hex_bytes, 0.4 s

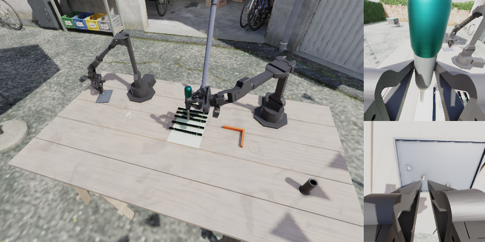R -641 888 1157, 0 100 0, 11 0 -99, 10. L 10 595 684, -95 26 17, 17 0 98, 29. Camera 1683, -2 73 68, 100 3 0

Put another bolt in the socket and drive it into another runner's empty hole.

8017FC8D68047F7806D7C800800800800800800B66
